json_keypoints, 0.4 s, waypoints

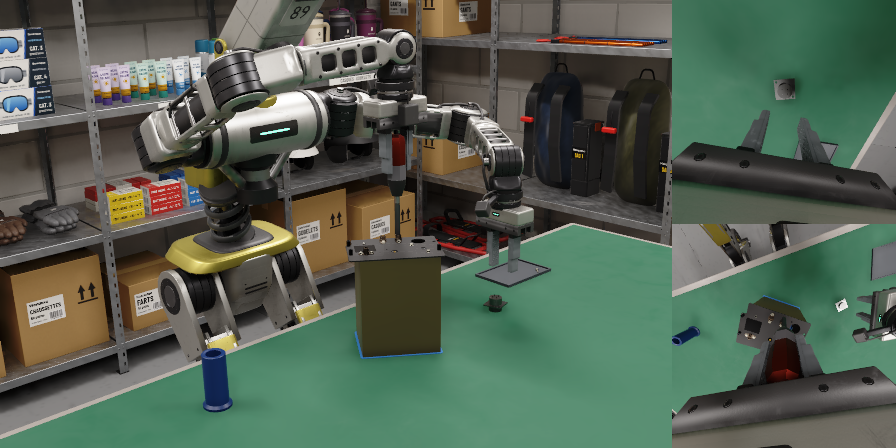R 396 59 1087, 1 0 -100, 9 100 0, 33. L 463 290 854, 1 0 -100, -100 8 -1, 40. Base. Camera 1397 -947 1420, -73 62 -30, 66 75 -4
{"right": {"points": [394.9, 59.1, 1207.0, 393.6, 32.2, 1087.1, 398.1, 85.0, 1087.0]}, "left": {"points": [462.7, 290.5, 974.4, 433.5, 292.9, 854.2, 493.2, 287.9, 854.5]}, "base": [0.0, 0.0, 0.000]}

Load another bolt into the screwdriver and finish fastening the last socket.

{"right": {"points": [395.8, 60.2, 1204.9, 394.4, 38.5, 1085.0, 398.0, 81.2, 1084.8]}, "left": {"points": [462.5, 290.5, 974.5, 433.3, 292.9, 854.3, 493.0, 287.9, 854.7]}, "base": [-0.1, 0.0, 0.000]}
